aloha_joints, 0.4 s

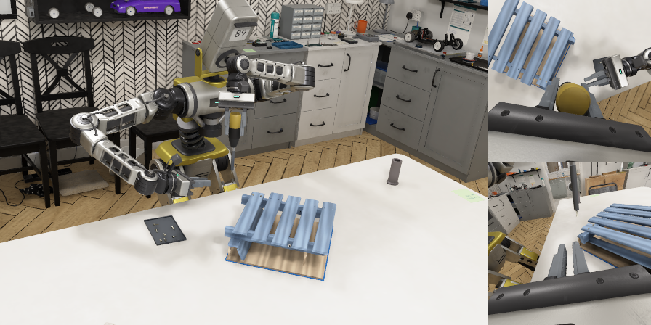R joints 49 84 -68 106 -15 63 -108, 360 -226 145, 3 98 -22, 100 -2 8, 12. L joints 114 -4 -77 84 -88 89 -125, 393 -147 318, 35 -24 -91, -59 -81 -1, 36. Torso joints 316. Base. Camera 1645 -1066 944, -72 55 -42, 58 81 7
[1.993, -0.067, -1.341, 1.463, -1.529, 1.555, -2.189, 0.33, 0.847, 1.461, -1.193, 1.845, -0.264, 1.099, -1.887, 0.11, 0.316, 0.000, 0.000, 0.000]

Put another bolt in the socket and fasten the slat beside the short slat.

[1.972, 0.056, -1.446, 1.485, -1.595, 1.598, -1.935, 0.24, 0.970, 1.491, -1.120, 1.889, -0.800, 1.170, -1.762, 0.09, 0.316, 0.000, 0.000, 0.000]
